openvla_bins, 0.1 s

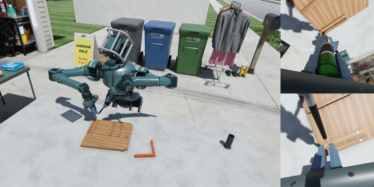R -330 143 1357, 30 87 40, -27 48 -83, 12. L -205 47 1257, -58 61 54, -68 -1 -73, 35. Base. Camera 930, 4 -86 -51

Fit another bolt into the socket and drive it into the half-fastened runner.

127 128 128 128 128 128 28 128 126 127 126 130 128 0 128 128 128
